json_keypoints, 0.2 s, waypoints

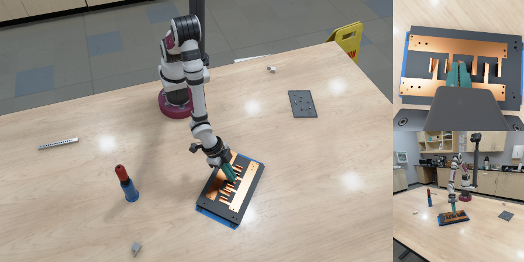R 414 84 43, 34 36 -87, 72 -70 -1, 2. Camera 839 -153 972, -57 15 -81, 29 96 -2
{"arm": {"points": [373.2, 41.1, 147.9, 406.2, 91.4, 43.5, 421.8, 76.2, 43.4]}}

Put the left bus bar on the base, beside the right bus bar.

{"arm": {"points": [375.8, 41.2, 147.8, 409.8, 90.7, 43.5, 424.1, 76.7, 43.4]}}
